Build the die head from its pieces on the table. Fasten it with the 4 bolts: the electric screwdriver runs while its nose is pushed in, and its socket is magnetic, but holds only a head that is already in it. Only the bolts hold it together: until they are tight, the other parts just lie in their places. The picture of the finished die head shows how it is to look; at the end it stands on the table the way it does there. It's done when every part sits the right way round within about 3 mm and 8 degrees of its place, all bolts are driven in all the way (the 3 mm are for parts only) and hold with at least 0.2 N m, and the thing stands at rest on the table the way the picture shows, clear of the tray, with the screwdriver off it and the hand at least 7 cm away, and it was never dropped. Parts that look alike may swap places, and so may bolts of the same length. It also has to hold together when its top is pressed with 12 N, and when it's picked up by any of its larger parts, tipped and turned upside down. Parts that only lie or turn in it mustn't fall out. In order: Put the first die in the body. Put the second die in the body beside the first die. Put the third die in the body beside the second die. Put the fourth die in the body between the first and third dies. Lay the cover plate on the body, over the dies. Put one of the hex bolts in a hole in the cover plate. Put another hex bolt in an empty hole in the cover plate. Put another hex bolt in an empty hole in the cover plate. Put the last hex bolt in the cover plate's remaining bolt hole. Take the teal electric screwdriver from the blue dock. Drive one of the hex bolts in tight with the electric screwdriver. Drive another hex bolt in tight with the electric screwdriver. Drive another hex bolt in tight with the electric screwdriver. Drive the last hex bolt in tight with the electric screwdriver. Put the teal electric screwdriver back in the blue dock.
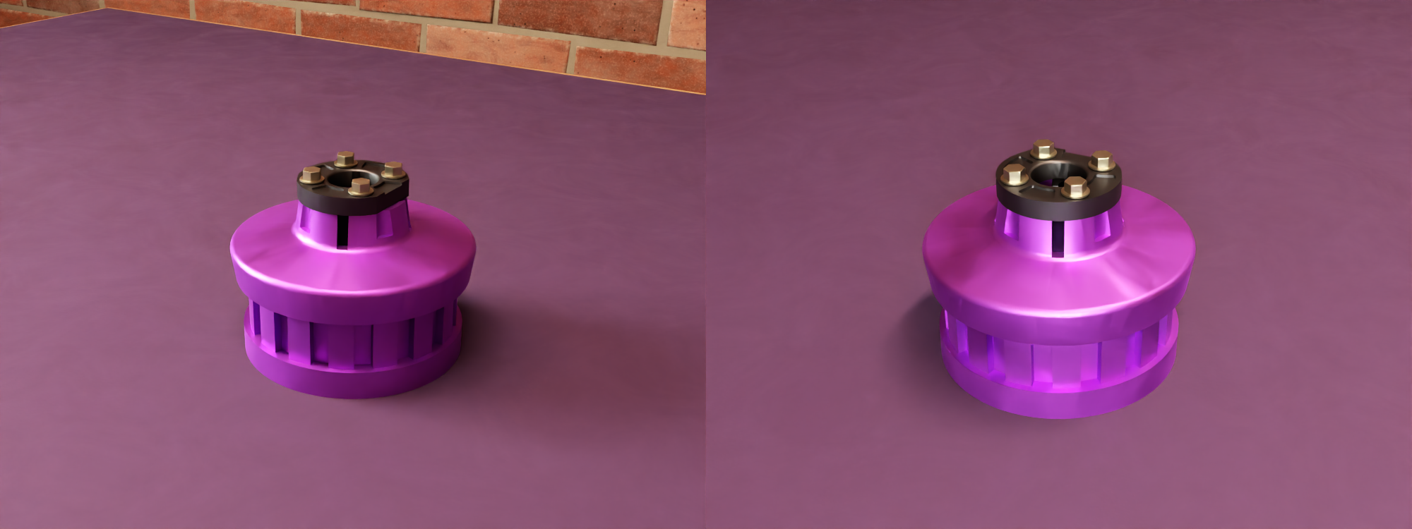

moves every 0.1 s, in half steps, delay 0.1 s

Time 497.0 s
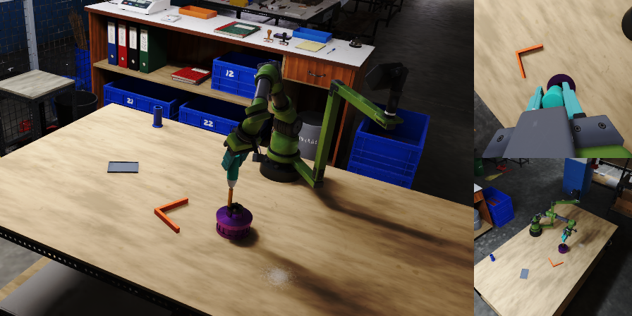C528 R508677572476592532581500559037e534621630

hold
R500508500
hold
hold
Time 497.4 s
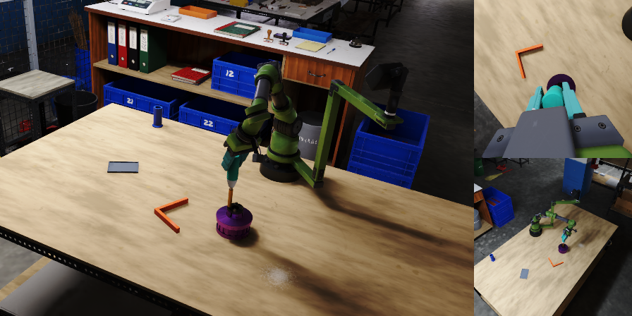C528 R508678572476592532581500559037e534621630

hold
R498508501
hold
hold
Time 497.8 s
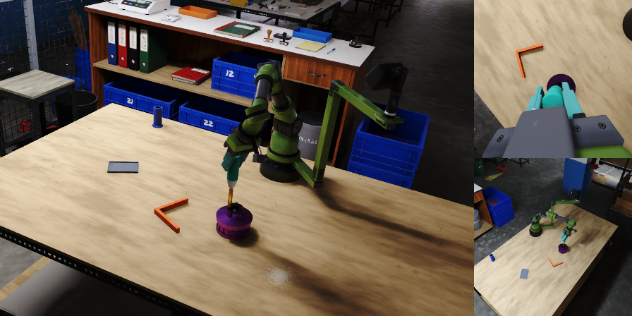C528 R508678572476592531580500560036e534621631

hold
hold
hold
hold
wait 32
